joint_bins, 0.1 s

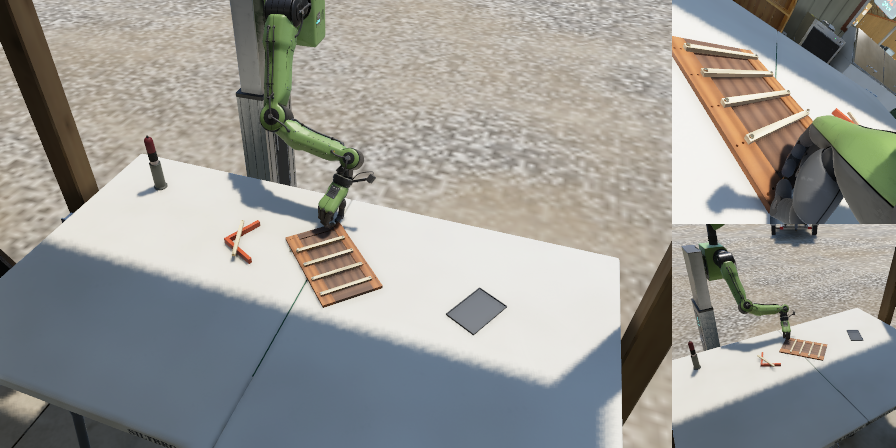R joints 2 36 77 -92 106, 357 -529 15, 0 -1 -100, -37 -93 1, 0, tips 18 35 105, 19 56 107, 7 45 76, -10 41 67. Torso joints 764. Base. Camera 822 -1827 1197, -25 72 -65, 95 33 -1

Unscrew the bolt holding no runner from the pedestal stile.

128 128 128 128 128 0 128 128 128 128 128 128 128 128 128 128 128 128 128 128 128 128
